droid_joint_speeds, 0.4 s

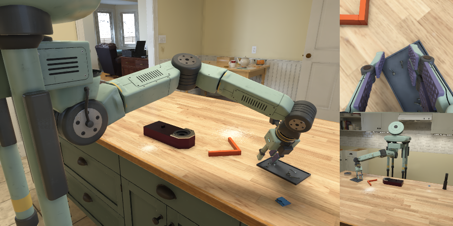R joints 1 104 112 80 100 92 -128, 788 -261 800, 38 43 -82, 75 -67 0, 40. Torso joints 620. Base. Camera -4 -515 1222, 69 65 -32, 68 -73 -1

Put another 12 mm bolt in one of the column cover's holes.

[0.01, -0.01, 0.00, 0.00, 0.00, 0.00, -0.01, 0.67, 0.000, 0.000, 0.000, 0.000]
